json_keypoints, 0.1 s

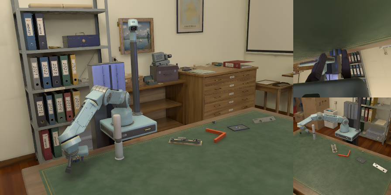R 439 -455 21, -58 14 -80, -22 -97 0, 41. Base. Camera 1634 -710 608, -84 49 -24, 51 86 -4
{"arm": {"points": [508.2, -471.0, 117.8, 445.4, -425.2, 21.5, 431.8, -484.3, 21.4]}, "base": [0.0, 0.0, 0.000]}

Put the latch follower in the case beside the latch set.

{"arm": {"points": [511.0, -472.0, 128.2, 448.1, -426.2, 31.9, 434.4, -485.3, 31.9]}, "base": [0.0, 0.2, 0.000]}
